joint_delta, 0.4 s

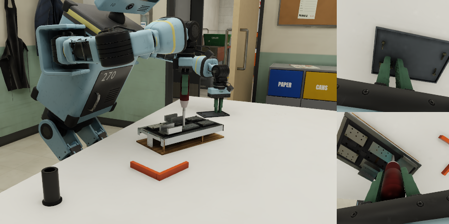R joints 123 31 -82 105 -84 99 55, 478 -116 214, 0 0 -100, 33 -94 0, 33. L joints 88 67 -71 100 -103 82 -18, 481 411 18, 0 0 -100, -77 -64 0, 12. Torso joints 377. Base. Camera 851 -1163 422, -37 89 -25, 92 39 2

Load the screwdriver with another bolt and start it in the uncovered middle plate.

R499505500506501500501467 L499500500501499498501500 B500500500
